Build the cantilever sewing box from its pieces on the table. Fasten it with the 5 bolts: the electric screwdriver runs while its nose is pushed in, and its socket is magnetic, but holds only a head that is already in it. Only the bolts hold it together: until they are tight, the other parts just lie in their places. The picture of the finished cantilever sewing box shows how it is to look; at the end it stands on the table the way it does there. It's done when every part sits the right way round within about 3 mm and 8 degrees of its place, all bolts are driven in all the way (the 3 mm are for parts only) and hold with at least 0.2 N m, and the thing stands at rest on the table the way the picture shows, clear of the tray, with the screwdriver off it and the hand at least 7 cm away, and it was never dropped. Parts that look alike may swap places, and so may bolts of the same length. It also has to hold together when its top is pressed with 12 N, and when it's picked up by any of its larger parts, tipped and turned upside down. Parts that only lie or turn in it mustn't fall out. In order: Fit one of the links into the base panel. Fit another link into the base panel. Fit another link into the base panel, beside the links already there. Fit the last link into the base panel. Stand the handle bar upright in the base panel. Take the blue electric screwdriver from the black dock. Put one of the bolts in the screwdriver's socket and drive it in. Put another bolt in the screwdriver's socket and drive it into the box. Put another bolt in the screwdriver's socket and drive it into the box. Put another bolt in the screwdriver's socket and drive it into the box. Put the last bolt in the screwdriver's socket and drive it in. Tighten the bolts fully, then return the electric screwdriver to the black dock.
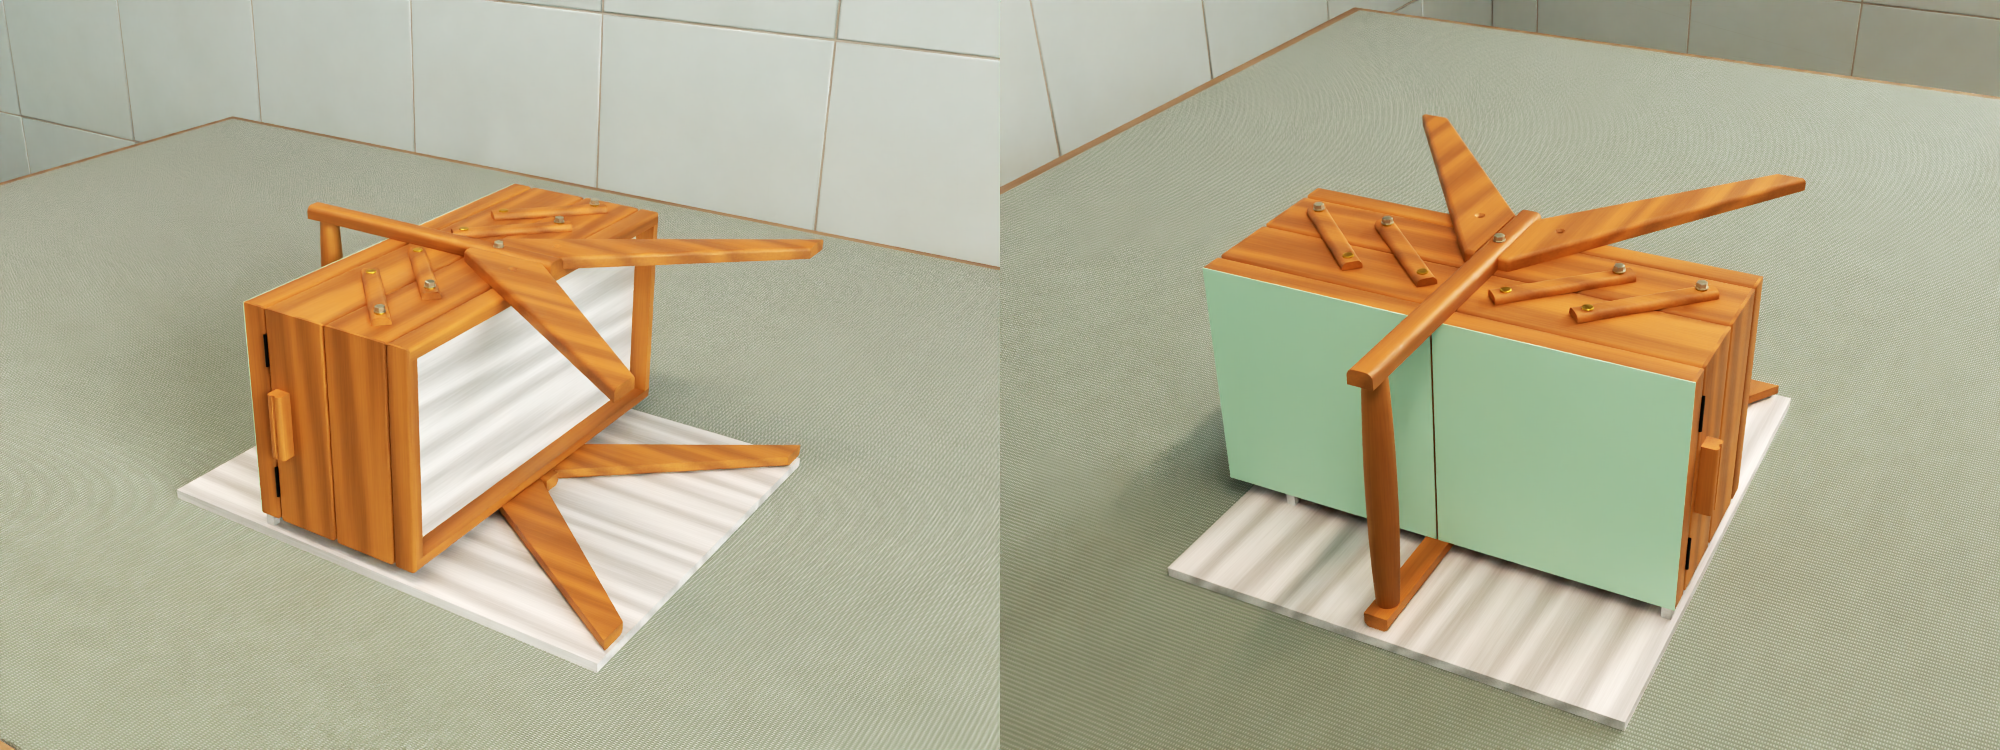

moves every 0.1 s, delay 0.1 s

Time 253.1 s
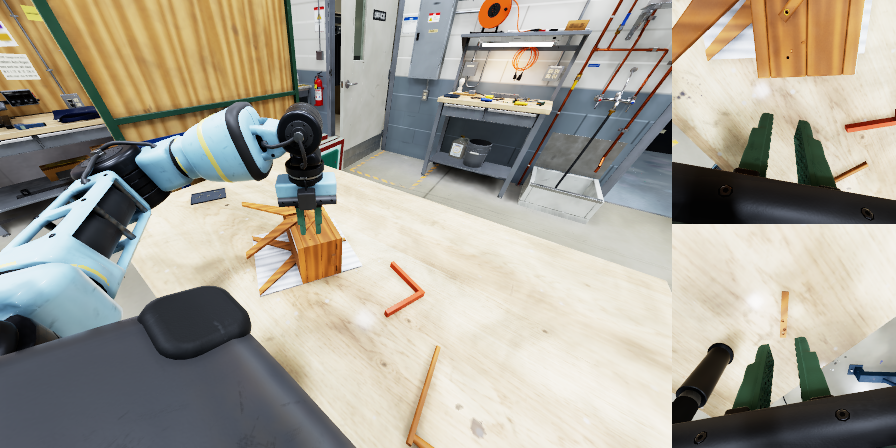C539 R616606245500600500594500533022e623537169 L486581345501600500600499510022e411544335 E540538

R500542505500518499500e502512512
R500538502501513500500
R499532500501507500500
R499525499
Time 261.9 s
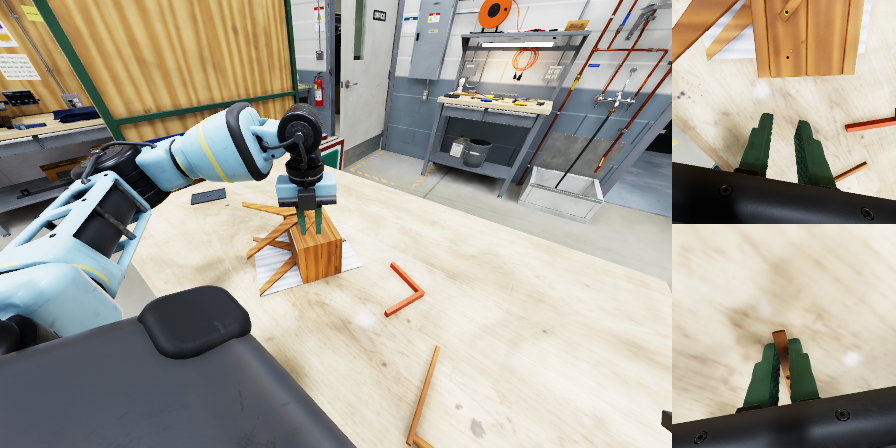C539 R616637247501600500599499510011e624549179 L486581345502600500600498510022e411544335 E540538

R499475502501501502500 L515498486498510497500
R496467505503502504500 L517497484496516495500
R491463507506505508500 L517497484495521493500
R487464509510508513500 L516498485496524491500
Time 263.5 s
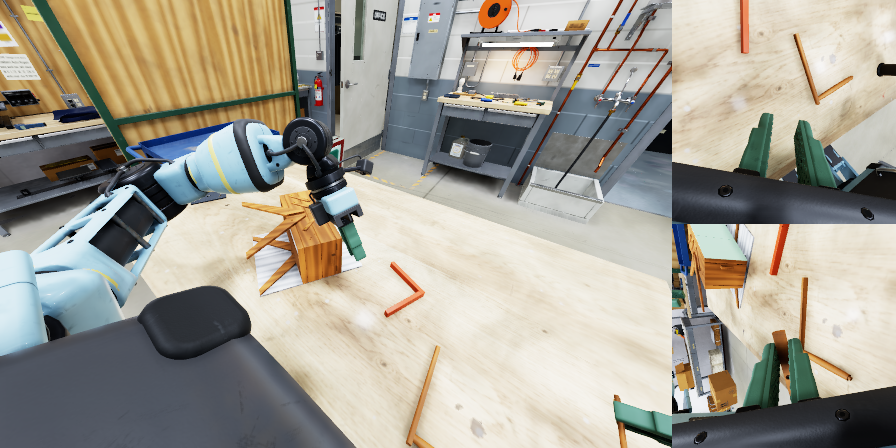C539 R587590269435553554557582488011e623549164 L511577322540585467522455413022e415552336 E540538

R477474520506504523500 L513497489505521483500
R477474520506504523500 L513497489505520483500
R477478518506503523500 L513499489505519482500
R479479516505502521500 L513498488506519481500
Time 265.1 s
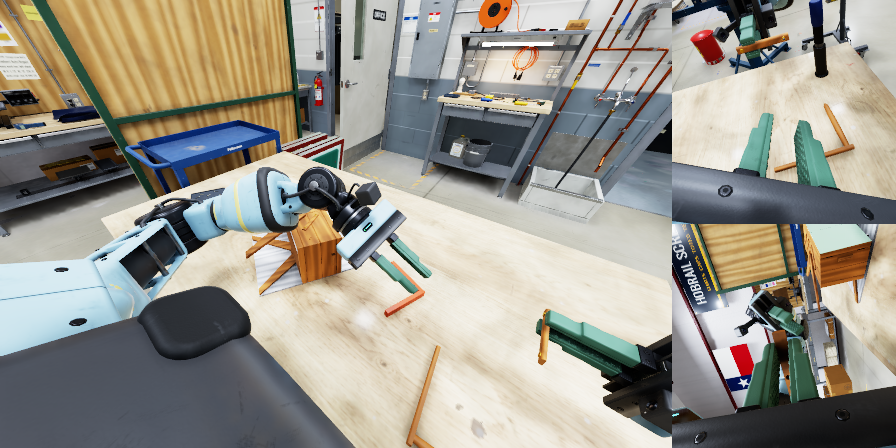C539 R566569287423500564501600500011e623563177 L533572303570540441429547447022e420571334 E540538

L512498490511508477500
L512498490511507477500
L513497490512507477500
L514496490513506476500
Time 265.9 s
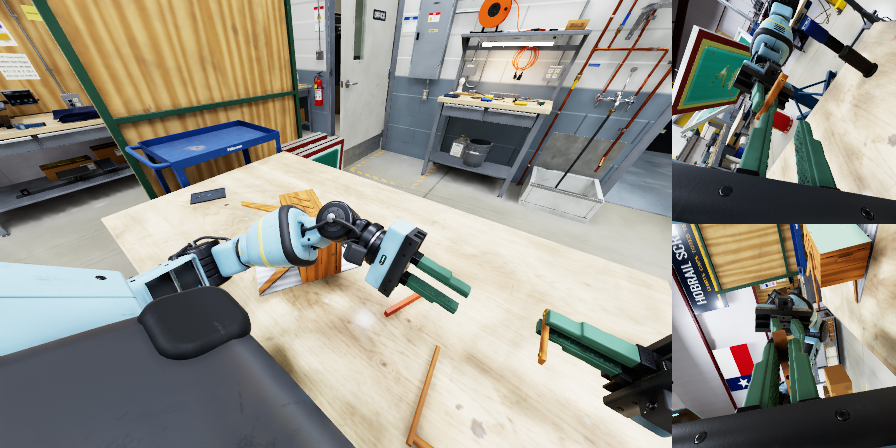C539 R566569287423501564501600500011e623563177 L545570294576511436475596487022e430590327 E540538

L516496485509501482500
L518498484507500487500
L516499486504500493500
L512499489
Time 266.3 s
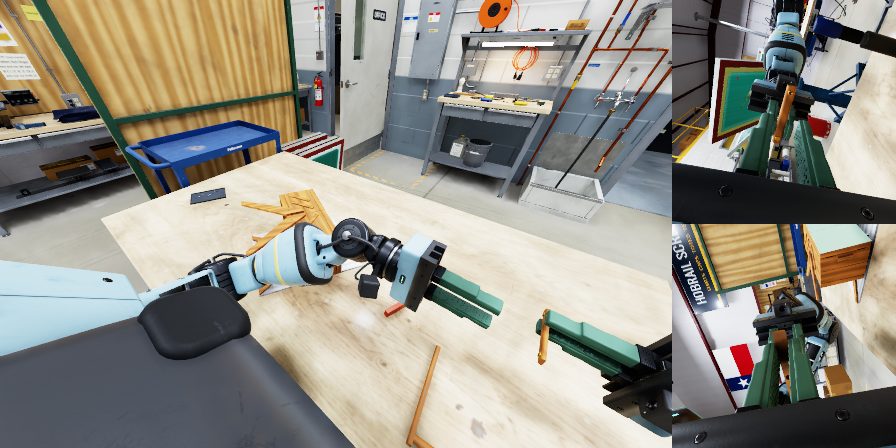C539 R566569287423500564501600500011e623563177 L552568287577501436499600500022e438598323 E540538

L507500494
hold
hold
L500500500
hold
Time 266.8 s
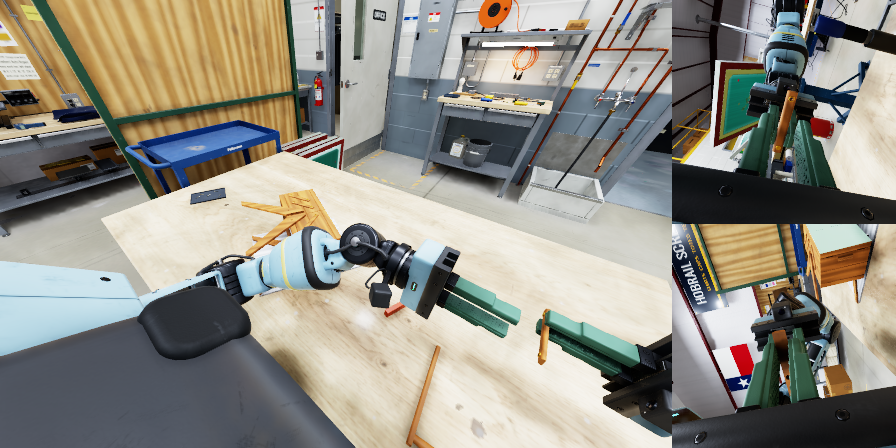C539 R566569287423500564501600500011e623563177 L555568285577501436499600500022e442599322 E540538

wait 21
L502501498499500499500
L507502495498500497500
L511503492497500496500
L512502490497500496500
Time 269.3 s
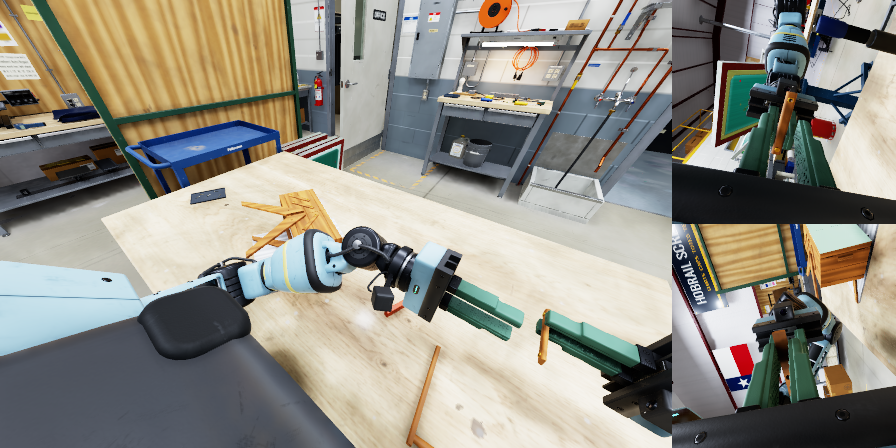C539 R566569287423500564501600500011e623563177 L556569284577498436501600499022e443601321 E540538

L512502491498500497500
L510501492
L506499494
L503499498
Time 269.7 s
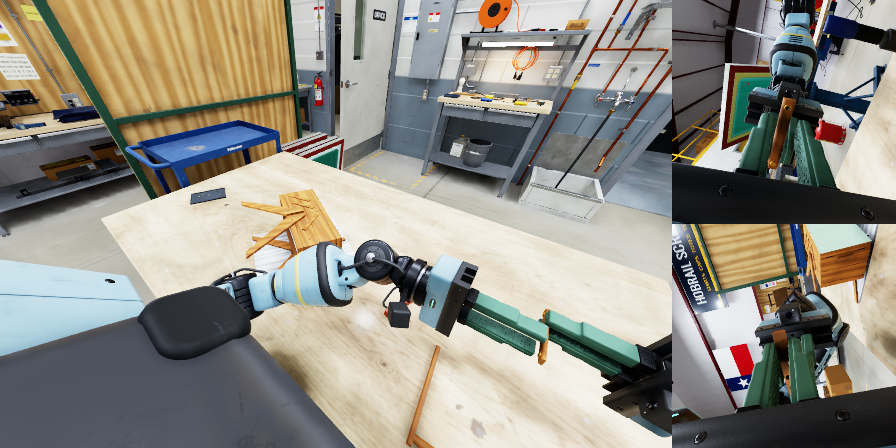C539 R566569287423500564501600500011e623563177 L561569280577493436506600496022e448604318 E540538

hold
hold
L499500500500500500497
L499500500500500500496
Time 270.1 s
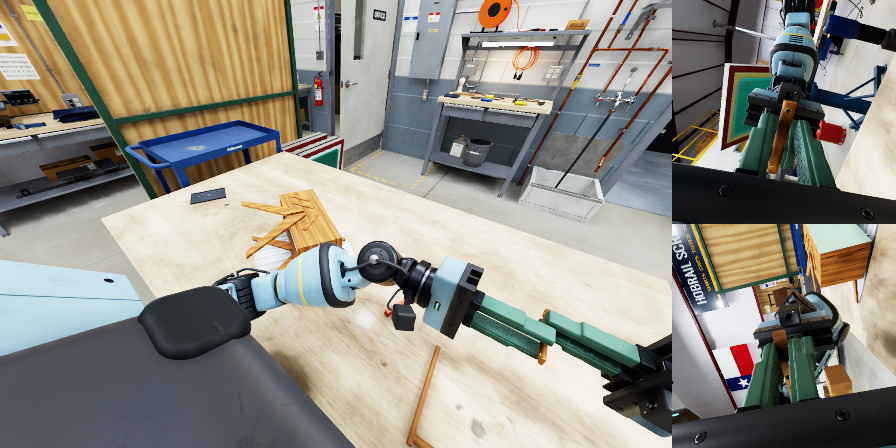C539 R566569287423500564501600500011e623563177 L562569280577493436506600496020e449604318 E540538

L500500500
L500500500500500500497
hold
L500500500500500500497
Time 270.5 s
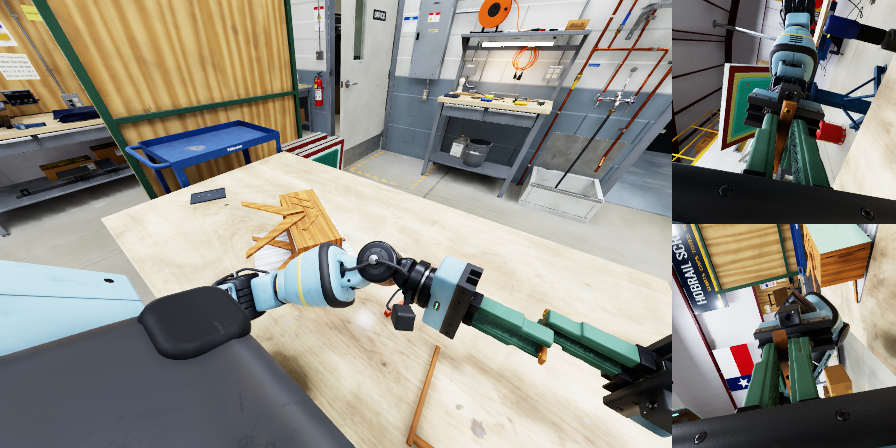C539 R566569287423500564501600500011e623563177 L562569280577493436506600496015e449604318 E540538

hold
L500500500500500500497
hold
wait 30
R500500500500500500511
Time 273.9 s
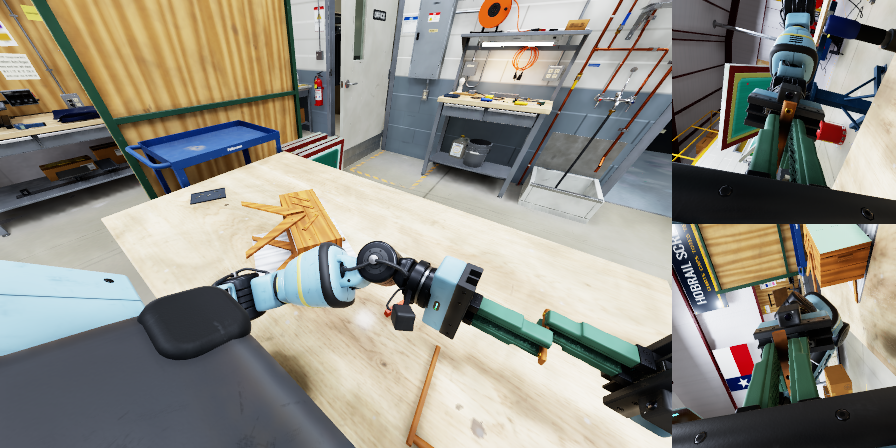C539 R566569287423500564501600500011e623563177 L562569280577493436506600496011e449604318 E540538

hold
hold
hold
R503500498 L498500503
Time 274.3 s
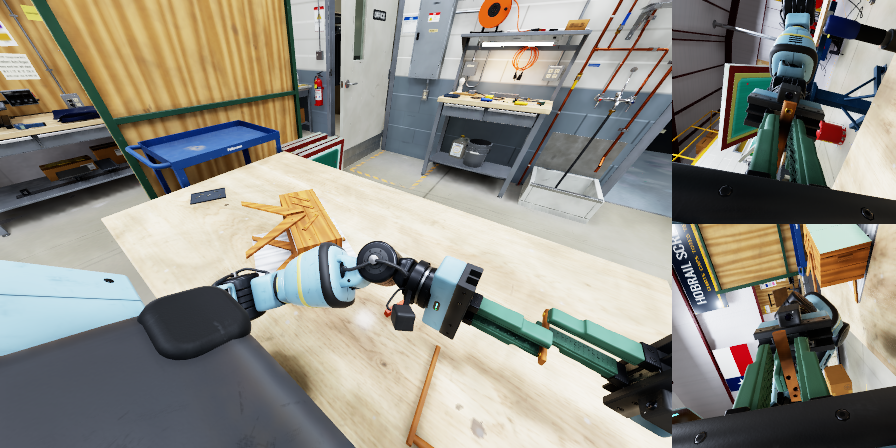C539 R566569287423500564501600500022e623563177 L562569280577493436506600496011e449604318 E540538

R509500492 L492500509
R516501486498500498500 L484501515500500501500
R522502481494500494500 L476502521502500503500
R525504479491500489500 L472503527504500507500e470483515
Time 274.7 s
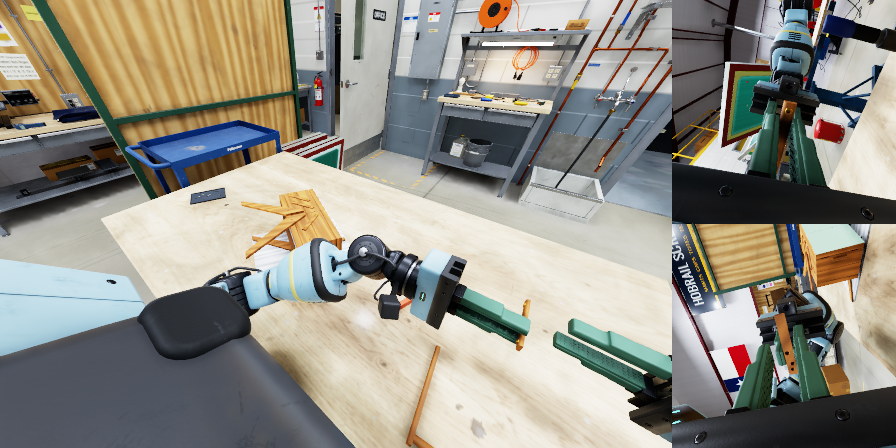C539 R571570282423504564503600497022e623561173 L557570284577494436504600496011e445604318 E540538

R524506479487500484500 L470503530507501512500
R522507480484499481500e500465486 L470502530509501515500
R521508479483499480500 L471500529509500517500
R522509478483500480500 L471500529510499518500
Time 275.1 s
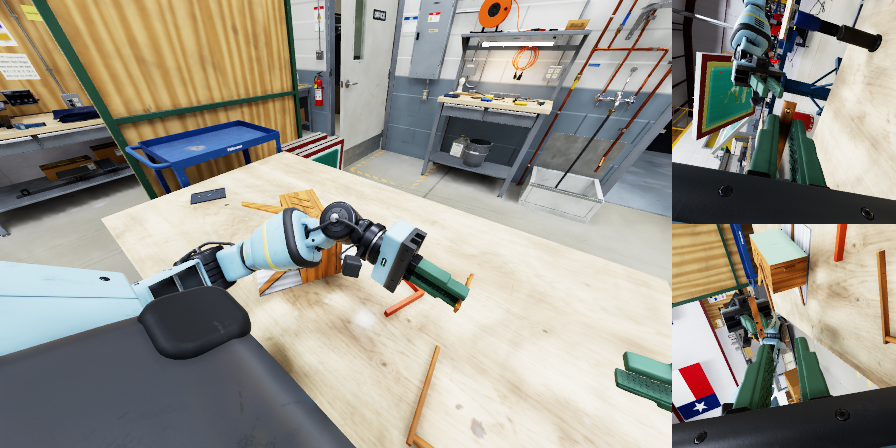C539 R581572273427535559527594478022e623549165 L544571298576516437486599507011e432593326 E540538

R524509478483500480500 L470501529511499518500
R525507478484500480500 L471501530511499518500
R524507478484500479500 L472502531510499518500
R524508477483499479500 L473501531510498517500
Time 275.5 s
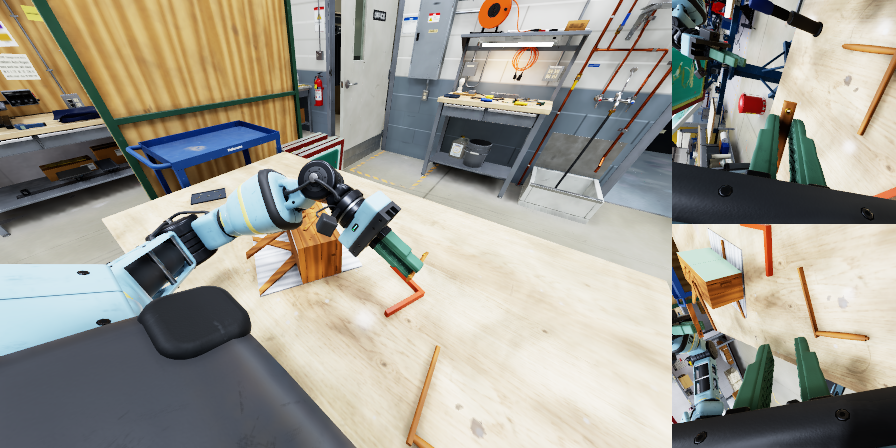C539 R592576263444568547553573456022e622540161 L531572311568545443459589522011e423578332 E540538

R524508476483499480500e498482503 L473500531511498517500
R524507476483500480500 L473500531511498517500
R524506475483500480500 L471500531511498517500
R525505476483499481500 L469501532512498518500
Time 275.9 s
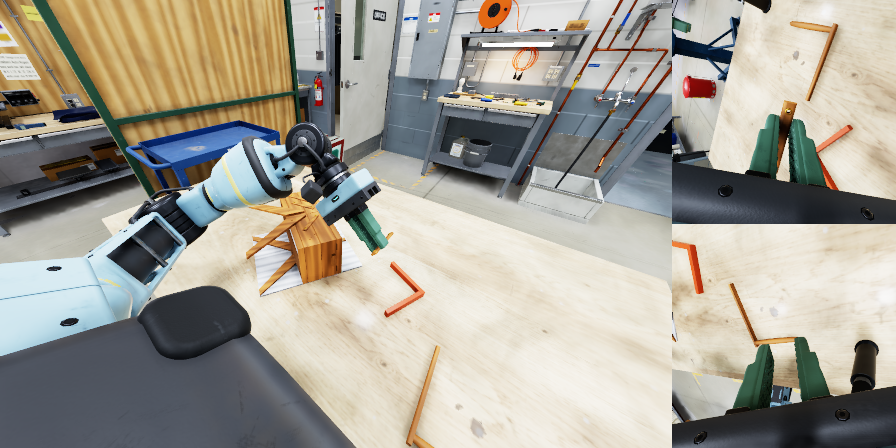C539 R603579252469591526570541441022e621533161 L518572324555570454437571533011e419567335 E540538

R523505478484499482500 L470502532512497518500
R521505480486499484500 L471502532511497517500
R518504480489499487500 L470504532511497517500
R516503482492500491500e498496497 L470505533512497517500
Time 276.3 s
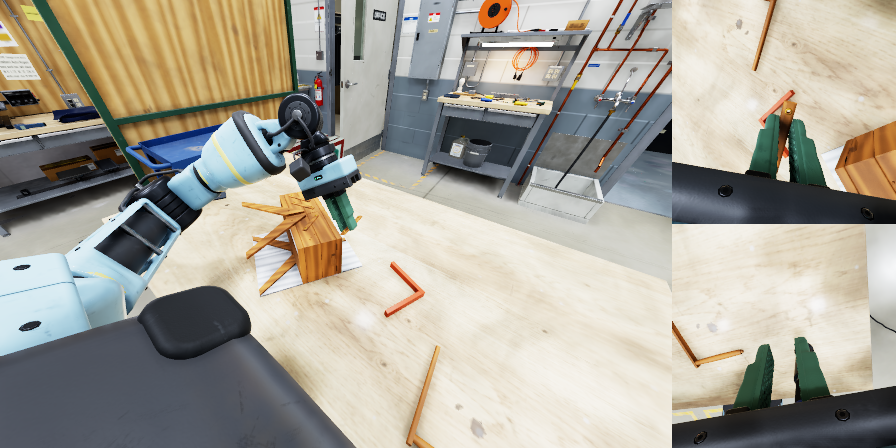C539 R614581242494600505577508436022e621529163 L504572339536588470420546540011e418560336 E540538

R513503486496500495500 L470507534513497516500e498486501
R508502492 L471509533513497516500e494482500
R503500497 L472513532513497516500e492482499
R501501499499500500500 L474522529511497514500e493490498
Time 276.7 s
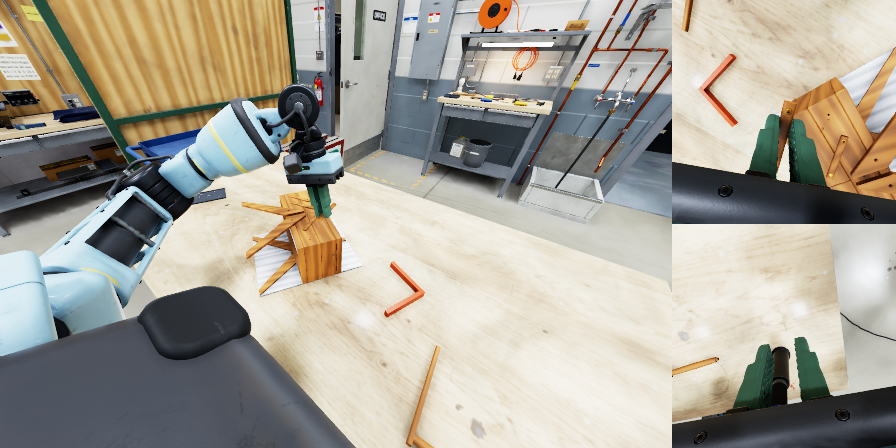C539 R618581237500600500577500436022e620527161 L491575353513598489410517541011e417553337 E540538

L481527524508498510500
L489532516505499507500
L496531508
L499524503502500501500
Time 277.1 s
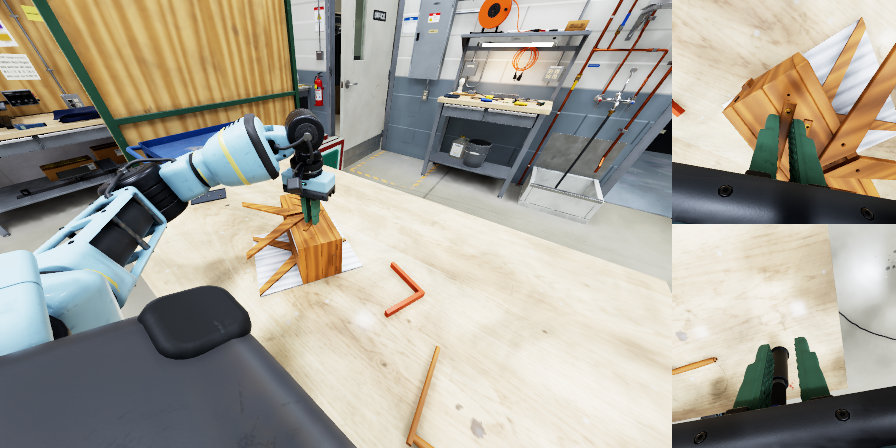C539 R619582237500600499577499436022e620528161 L484588362499600499408500540011e415553336 E540538

L500519501
L499513501
L500506501
L500502500
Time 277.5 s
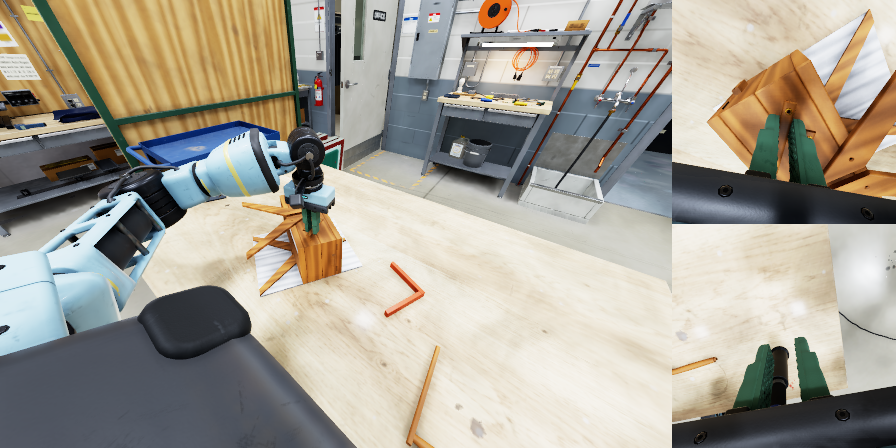C539 R619582237500600499577499436022e620528161 L484596363499600500408499540011e413555335 E540538

hold
hold
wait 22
L500502500
L500504500
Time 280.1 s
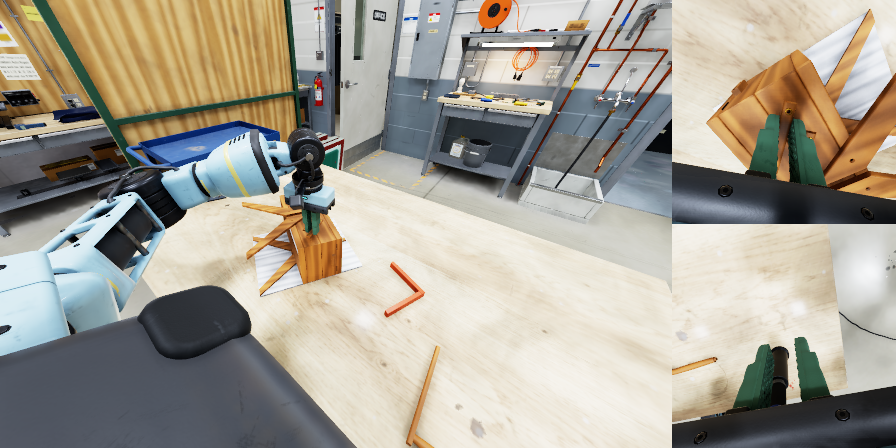C539 R619582237500600499577499436022e620528161 L484596363499600500408499540011e413556335 E540538

L501505499
L501505499
L500504499
L500504500
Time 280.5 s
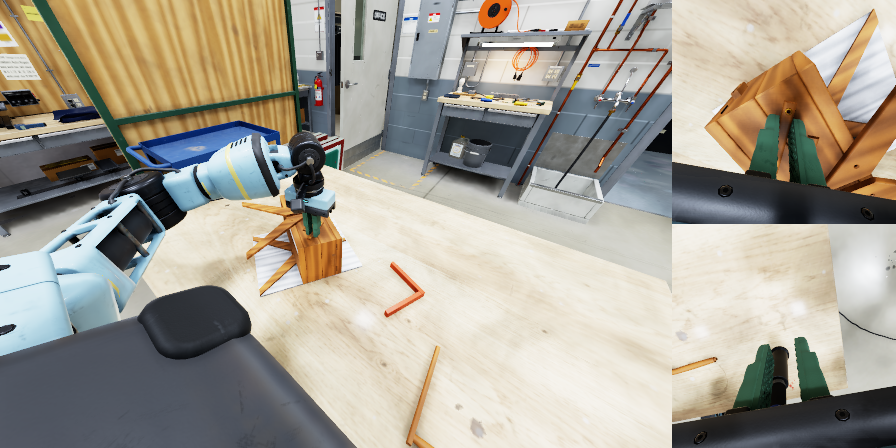C539 R619582237500600499577499436022e620528161 L484598363499600500408499540011e413556335 E540538

L500503500
L500503500
hold
L500501500
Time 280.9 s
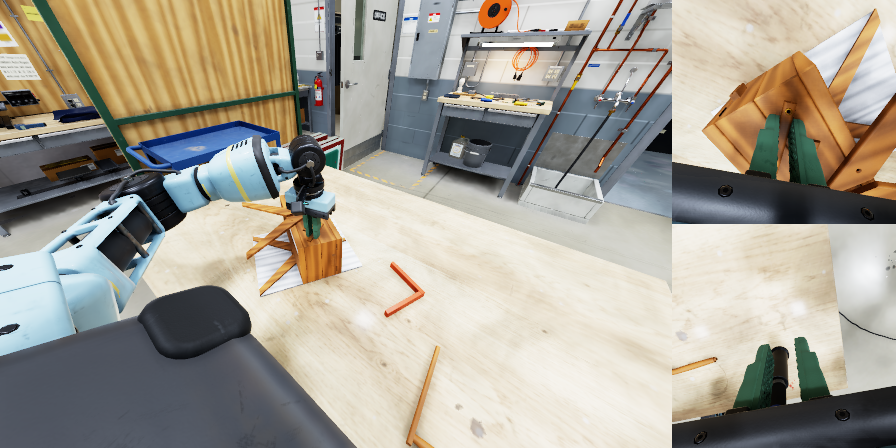C539 R619582237500600499577499436022e620528161 L484599363499600500408499540011e413557335 E540538

L500502500
hold
L500500500
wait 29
L500500500500500500508
hold
hold
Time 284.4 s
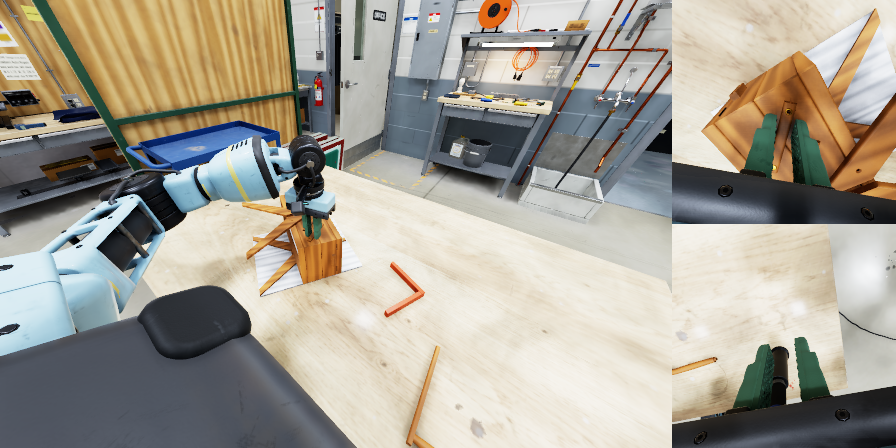C539 R619582237500600499577499436022e620528161 L484599363499600500408499540019e413557335 E540538

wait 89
L500496499
L500489499
L502479499
L506470498
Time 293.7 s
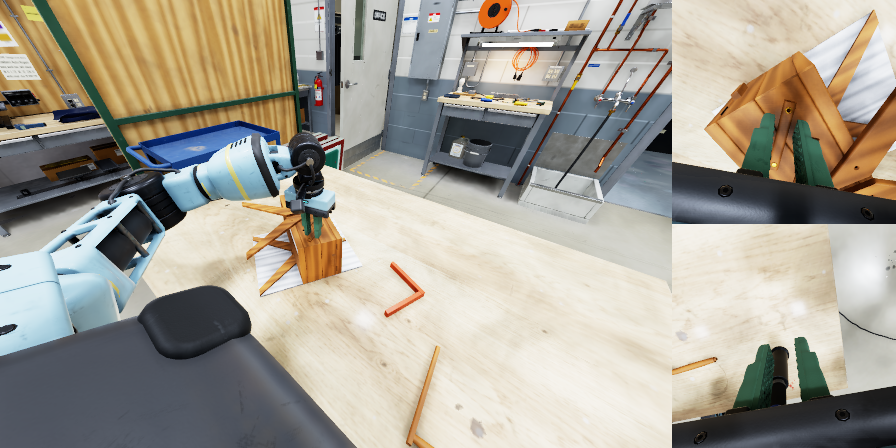C539 R619582237500600499577499436022e620528161 L484597363499600500408499540019e413556335 E540538

L512465495e514486506
L521464491e519478508
L527467487e523473508
L528473486e523475506
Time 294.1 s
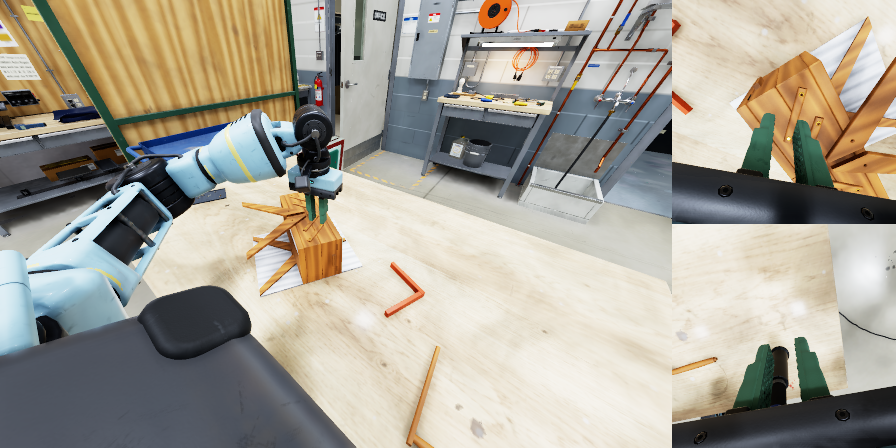C539 R619582237500600499577499436022e620528161 L489582360499600500408499540019e419549337 E540538

L527479488e522477504
L523486490
L519489492e516488502
Re500499500 L514493494
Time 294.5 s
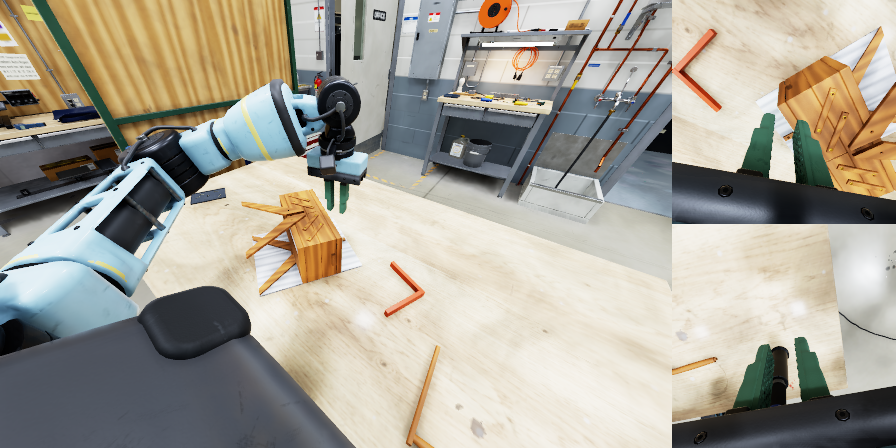C539 R618581237500600499577499436022e620528161 L502572354499600500408499540019e430538340 E540538

L508495497
L504498499
hold
hold
